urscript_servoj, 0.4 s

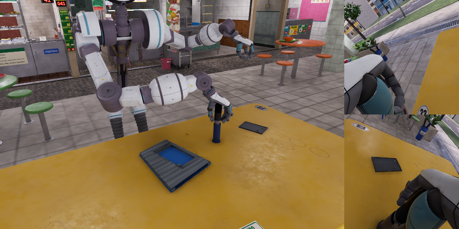R joints 74 1 -74 84 54 -67 6, 588 337 898, -7 -6 -100, 34 94 -8, 38, tips 22 32 152, 33 90 154, 8 90 153. L joints -44 46 81 126 54 -74 35, 297 761 1123, 9 10 -99, -70 -70 -14, 0, tips 25 -51 133, 28 -65 135, 9 -55 81. Torso joints 518. Base. Camera 1529 -367 1458, -83 38 -42, 43 90 -3
servoj([1.2909, 0.0135, -1.2910, 1.4725, 0.9355, -1.1713, 0.1119]) # right
rq_move(174) # right
set_thumb([0.022, 0.032, 0.152]) # right
set_index([0.033, 0.090, 0.154]) # right
set_middle([0.008, 0.090, 0.153]) # right
servoj([-0.7669, 0.7981, 1.4059, 2.1999, 0.9494, -1.2863, 0.6168]) # left
rq_move(255) # left
set_thumb([0.025, -0.051, 0.133]) # left
set_index([0.028, -0.065, 0.135]) # left
set_middle([0.009, -0.055, 0.081]) # left
set_torso([0.518])
set_base([0.000, 0.000, 0.0000])

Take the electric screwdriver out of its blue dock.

servoj([1.2849, 0.0134, -1.2937, 1.4670, 0.9313, -1.1632, 0.1079]) # right
rq_move(132) # right
set_thumb([0.020, 0.016, 0.154]) # right
set_index([0.034, 0.094, 0.155]) # right
set_middle([0.009, 0.094, 0.154]) # right
servoj([-0.7668, 0.7991, 1.4057, 2.2001, 0.9491, -1.2868, 0.6178]) # left
set_thumb([0.025, -0.054, 0.132]) # left
set_index([0.028, -0.062, 0.133]) # left
set_base([0.000, 0.000, -0.0001])
